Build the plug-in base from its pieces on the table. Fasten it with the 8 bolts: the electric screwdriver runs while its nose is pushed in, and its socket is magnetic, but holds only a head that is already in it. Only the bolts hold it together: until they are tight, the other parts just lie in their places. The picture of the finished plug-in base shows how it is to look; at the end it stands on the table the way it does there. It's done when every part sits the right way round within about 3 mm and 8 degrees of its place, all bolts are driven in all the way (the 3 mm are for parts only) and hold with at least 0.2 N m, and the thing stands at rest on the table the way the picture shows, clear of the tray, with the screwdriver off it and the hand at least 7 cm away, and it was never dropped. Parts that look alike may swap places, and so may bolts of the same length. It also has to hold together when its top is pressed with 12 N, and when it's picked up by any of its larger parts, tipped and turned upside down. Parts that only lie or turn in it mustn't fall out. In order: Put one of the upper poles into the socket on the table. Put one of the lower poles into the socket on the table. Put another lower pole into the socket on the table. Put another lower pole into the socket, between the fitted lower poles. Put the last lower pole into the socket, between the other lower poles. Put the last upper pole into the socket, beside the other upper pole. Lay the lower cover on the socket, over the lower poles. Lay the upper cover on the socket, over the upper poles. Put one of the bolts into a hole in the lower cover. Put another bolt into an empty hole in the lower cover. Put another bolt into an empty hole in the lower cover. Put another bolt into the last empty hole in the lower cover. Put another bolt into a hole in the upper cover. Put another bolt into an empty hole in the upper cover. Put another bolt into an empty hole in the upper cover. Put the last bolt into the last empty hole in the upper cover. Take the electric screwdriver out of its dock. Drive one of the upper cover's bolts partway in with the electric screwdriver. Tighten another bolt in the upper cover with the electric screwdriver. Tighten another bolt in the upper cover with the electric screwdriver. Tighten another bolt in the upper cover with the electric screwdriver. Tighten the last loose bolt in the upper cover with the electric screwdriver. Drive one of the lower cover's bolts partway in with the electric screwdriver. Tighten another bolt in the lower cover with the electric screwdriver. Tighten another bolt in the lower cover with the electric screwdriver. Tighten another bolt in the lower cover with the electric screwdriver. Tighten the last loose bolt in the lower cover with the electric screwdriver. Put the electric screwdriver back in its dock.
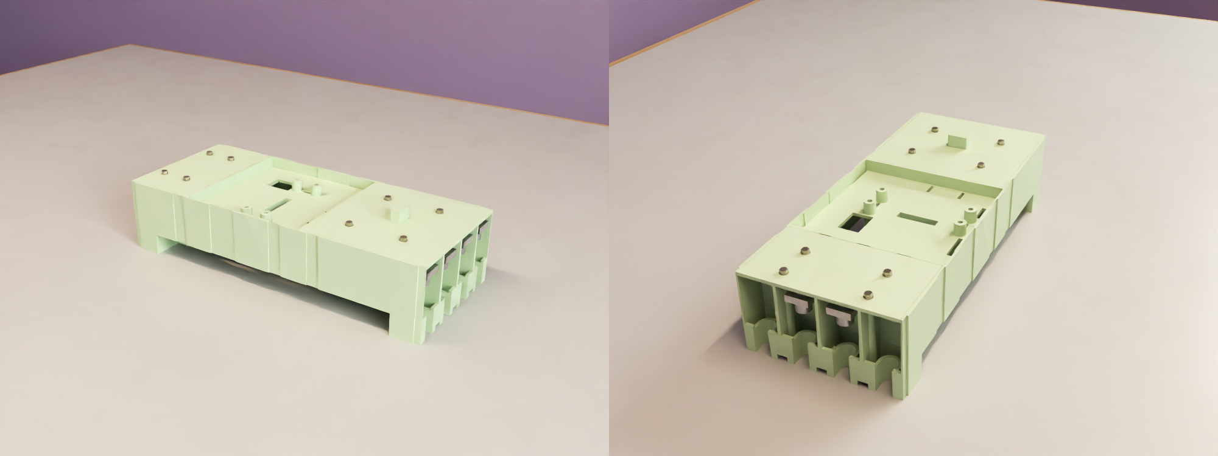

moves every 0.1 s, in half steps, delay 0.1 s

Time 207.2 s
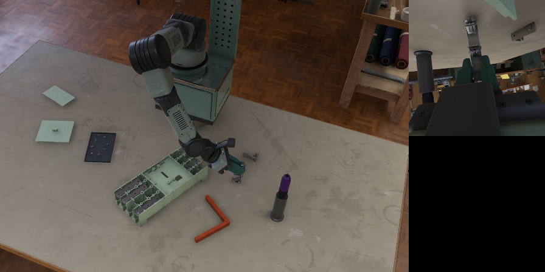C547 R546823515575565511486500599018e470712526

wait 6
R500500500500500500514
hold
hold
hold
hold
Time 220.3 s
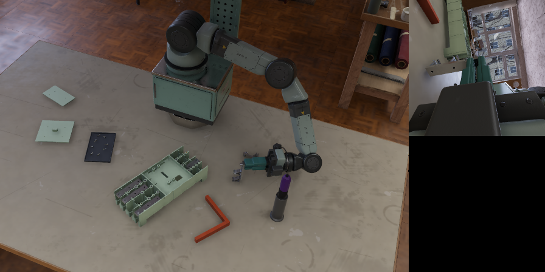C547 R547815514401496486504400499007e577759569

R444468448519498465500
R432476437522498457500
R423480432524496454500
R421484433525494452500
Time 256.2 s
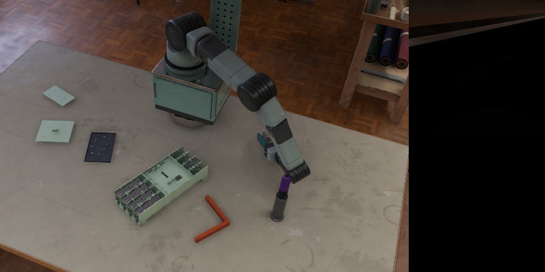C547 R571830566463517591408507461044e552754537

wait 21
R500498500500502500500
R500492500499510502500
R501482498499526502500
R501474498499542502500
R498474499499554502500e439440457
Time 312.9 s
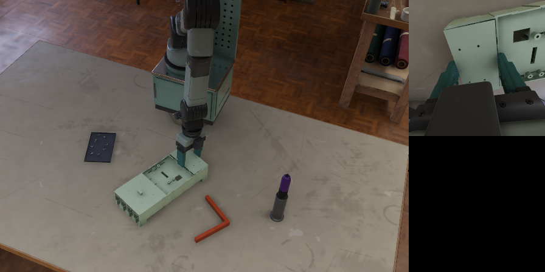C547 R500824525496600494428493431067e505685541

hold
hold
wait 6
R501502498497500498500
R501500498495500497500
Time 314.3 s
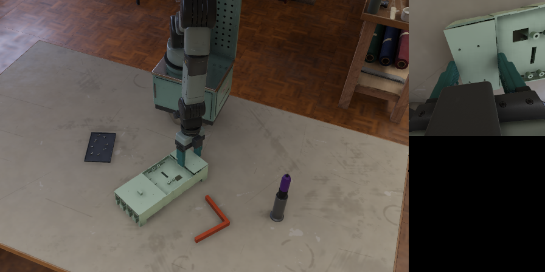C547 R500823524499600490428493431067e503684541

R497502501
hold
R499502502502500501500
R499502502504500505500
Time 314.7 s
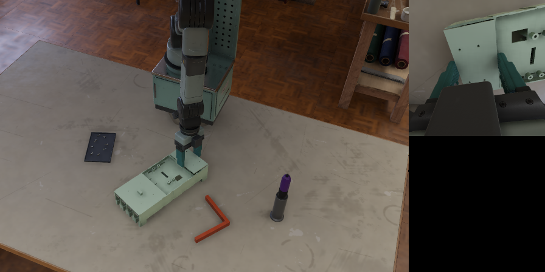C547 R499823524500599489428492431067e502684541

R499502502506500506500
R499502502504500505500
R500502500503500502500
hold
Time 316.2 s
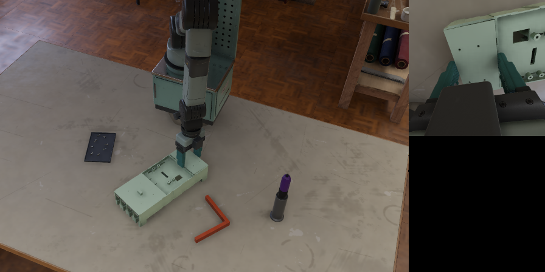C547 R499824524497600492428492431067e505685540

hold
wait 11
R498500499
hold
R497500498
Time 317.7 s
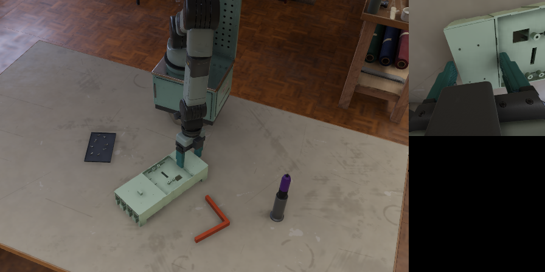C547 R499824524496600492428492431074e505685541

R495500497
R495500497
hold
hold
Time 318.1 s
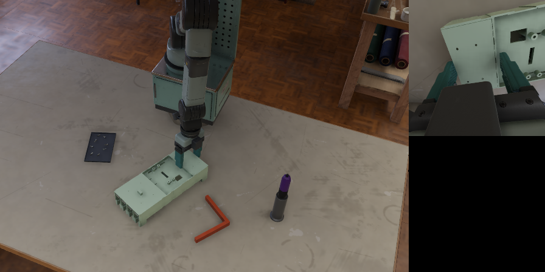C547 R499824524496600492428492431074e504685540

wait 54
R500498500
R500494500
R499486502500504500500
R493476505502512501520
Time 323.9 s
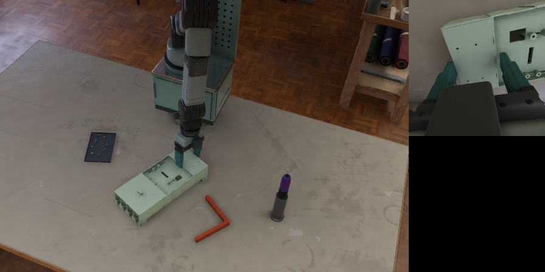C547 R498823524496600492428492431074e504684541

R466476504503528504500
R436480501506548506500
R409488499508564507500
R396494502510572508500
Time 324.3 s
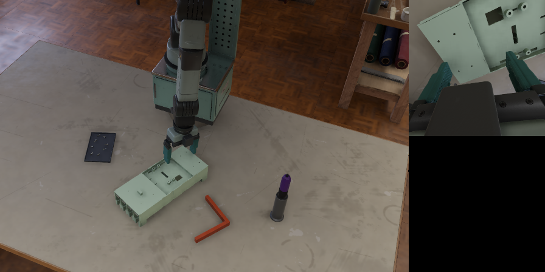C547 R489819524492600497413491451094e500681544

R392500513509576509500
R389500523509580509500
R393502532509578509500
R392502538510578510500
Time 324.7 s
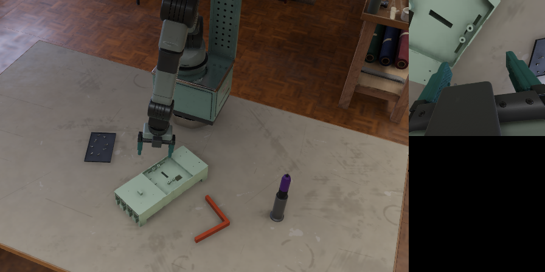C547 R466818528488599509401487504094e491682542

R395504545509576512500
R400504552509576512500
R403500558512574511500e462526486
R407494560512572511500
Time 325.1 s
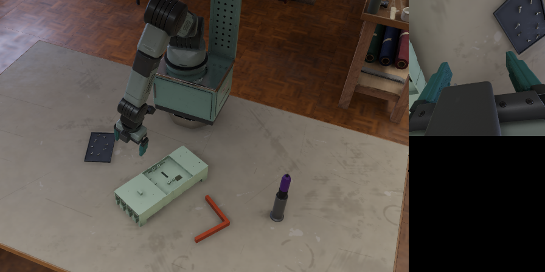C547 R445819537489597523419478554094e481687539

R419492555510564510500
R440494547507550508500
R463498530506532506500
R484500516503514504500
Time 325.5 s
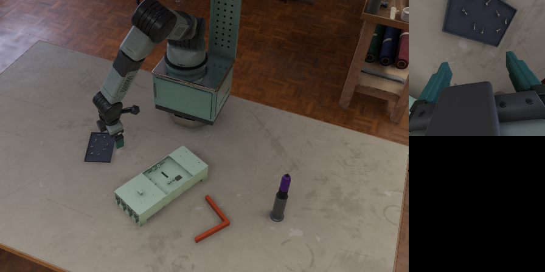C547 R429818548495594533450469581094e473691538

hold
R499500502500500500500
hold
hold
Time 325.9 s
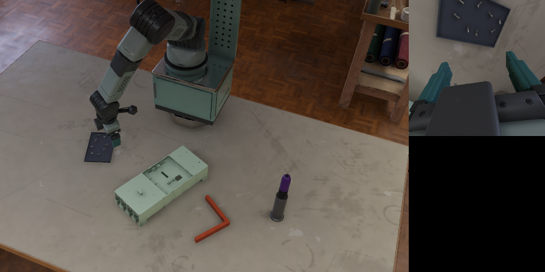C547 R428818550495594534454468583094e471692538

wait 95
R500498500500502500460
R500498500500504500460
R493504501496514500460
R483514502488532500460
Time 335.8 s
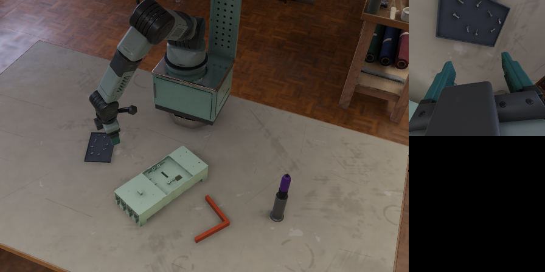C547 R428818550496594534455468584073e471692538

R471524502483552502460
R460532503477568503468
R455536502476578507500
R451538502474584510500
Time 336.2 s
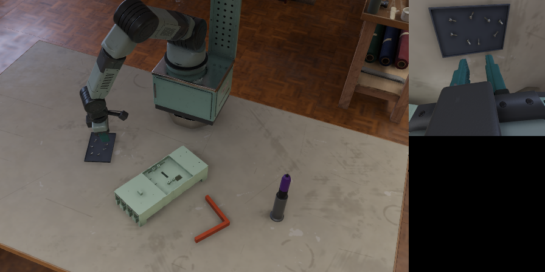C547 R422823550505598521493480598023e460694541

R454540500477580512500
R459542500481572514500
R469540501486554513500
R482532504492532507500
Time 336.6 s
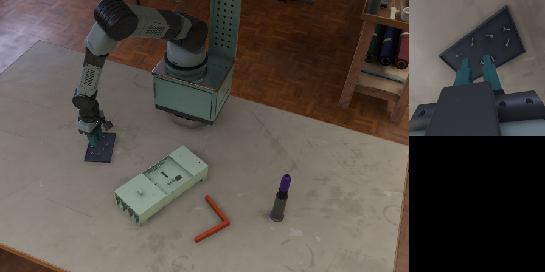C547 R413832550502600503547497588022e444697549

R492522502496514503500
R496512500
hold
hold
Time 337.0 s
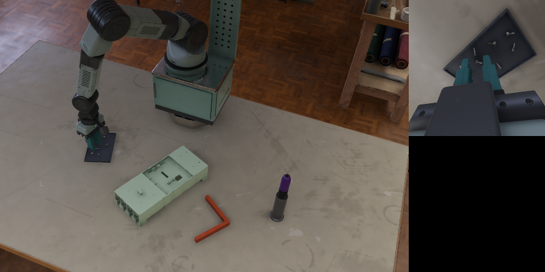C547 R411836550501600500556500583022e438700552

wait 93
R498500499
R500494500
R503486504500502500500
R510480515500510500500
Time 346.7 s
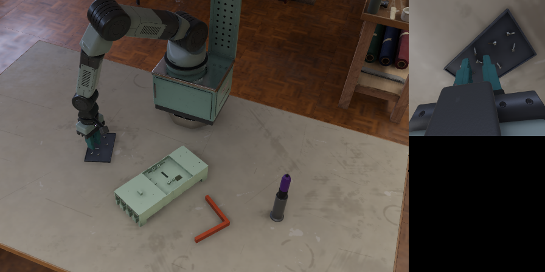C547 R411835550501600500555500583022e438700552

R525482530500522500500
R536492543500530500500
R539508549500534500500
R533520544500528500500
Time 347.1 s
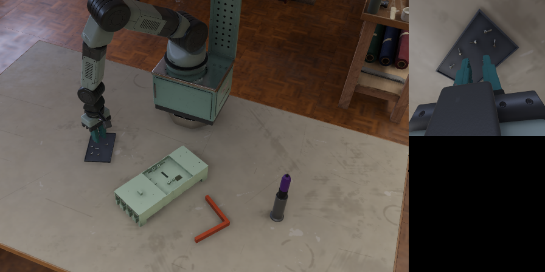C547 R416832557500600500568500573022e438695556

R519520527500516500500
R509516512500508500500
hold
R502504501
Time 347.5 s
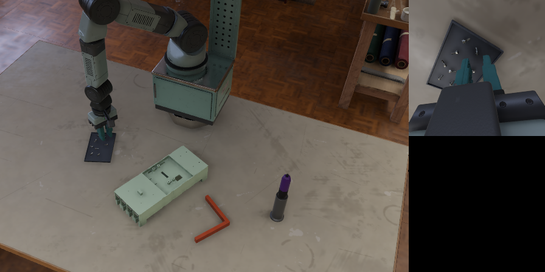C547 R420836562500600500576500565022e429696567

hold
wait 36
R500500500500500500490
hold
R501500503
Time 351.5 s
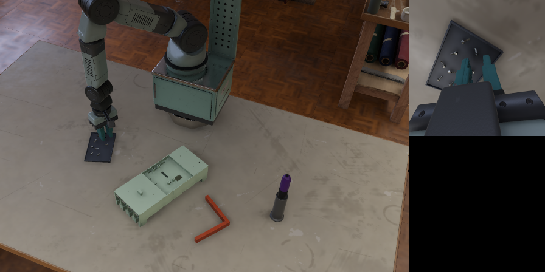C547 R420836562500600500576500565022e429697567

R501504503
R501506503
R499510502
R500514500
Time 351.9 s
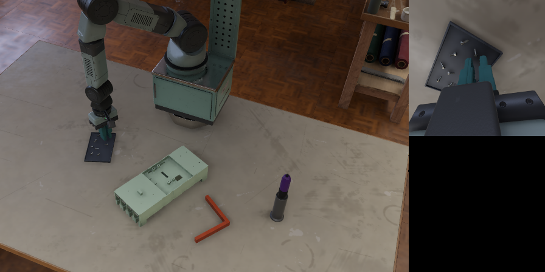C547 R420837563500600500576500565012e428697568

R500514500
R500512500
R500508500
hold
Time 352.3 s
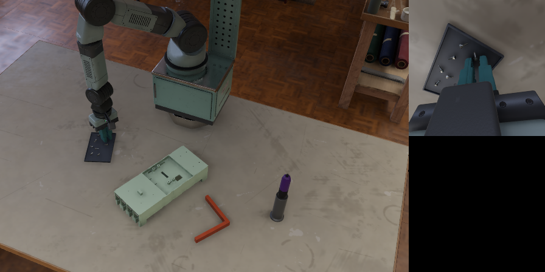C547 R420840563500600500576500565012e425700570

hold
R500500500502500501488
hold
hold
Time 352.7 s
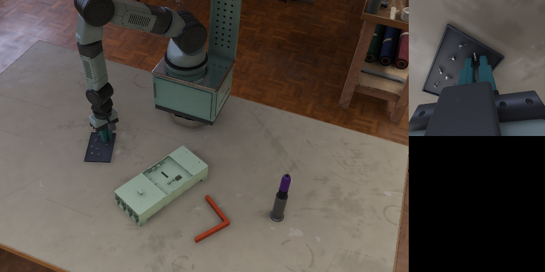C547 R420840563500600500576500565012e425700569

hold
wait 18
R501498498
R501494498498500499500
R501482494497500498500
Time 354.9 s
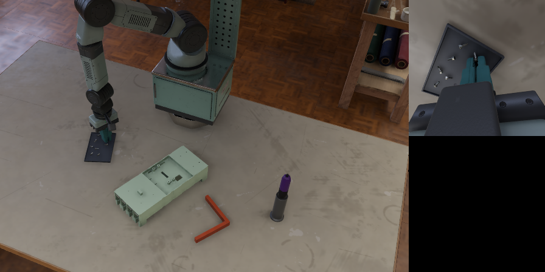C547 R420840562500600500576500565006e425700569

R505472482492498493500
R517466457482496483500
R527464435472494473500e516480500
R535466417464494466500
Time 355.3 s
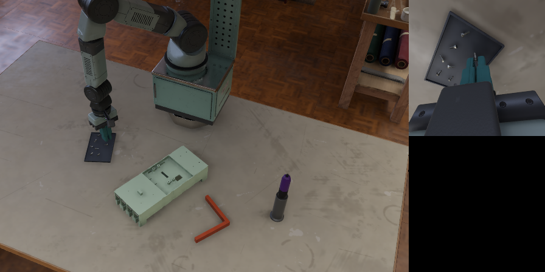C547 R422835558506600494575500566006e429696568

R540468403460494461500
R548470397456494460500
R554470395457492458500
R555468400457494458500
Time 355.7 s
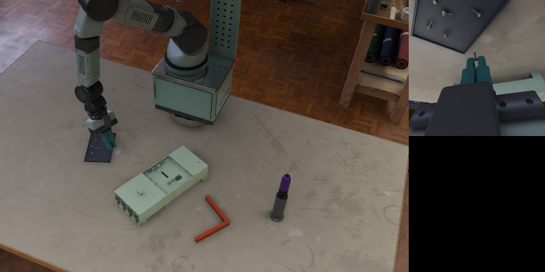C547 R430828539531590469572499569006e427696571

R556464403459494459500
R560466405459494459500
R564470405462494458500
R567474409462494458500
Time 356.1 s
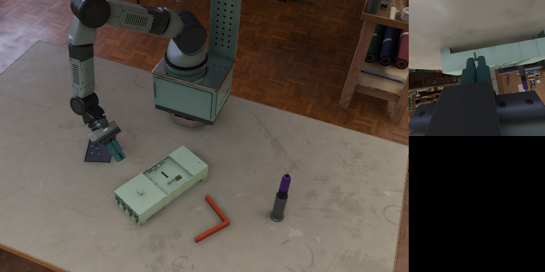C547 R443821519557564449568499573006e420706573

R568476414463494459500
R562480429468496464500
R552486444475496470500
R530500466485498482500
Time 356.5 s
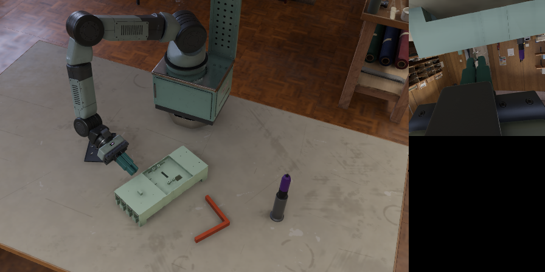C547 R456816502573532440564498577006e414723570

R514510483493498492500
R503512495
R501506498
hold
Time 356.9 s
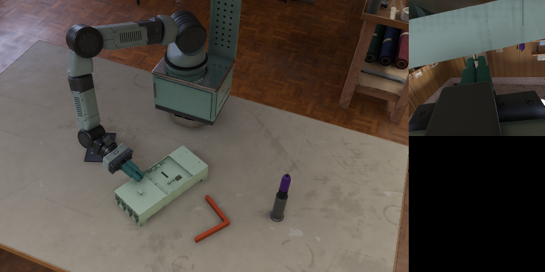C547 R460817497576521439563498578006e413731568

hold
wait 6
R500502500
R501504498
R501506498
